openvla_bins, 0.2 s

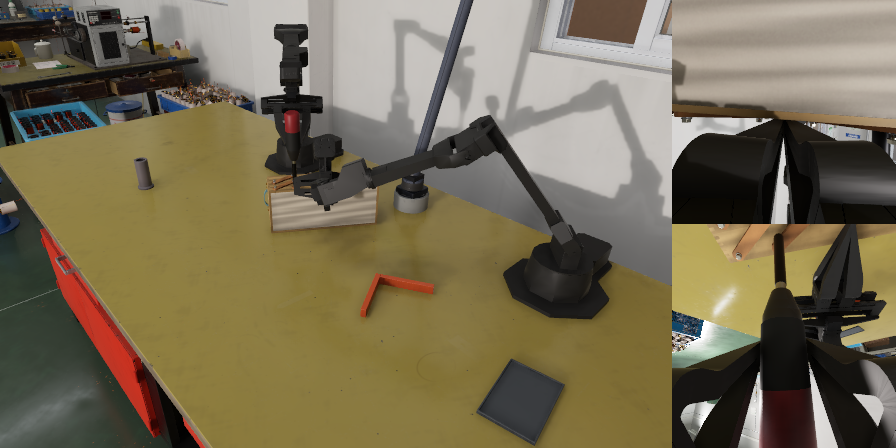R -104 -204 1161, 5 96 -28, 100 -3 6, 36. L -32 -109 1239, -7 -21 98, -100 4 -6, 0. Camera 664, 1 -86 -50

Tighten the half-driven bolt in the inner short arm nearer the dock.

131 128 128 128 128 127 98 128 128 128 128 128 128 0
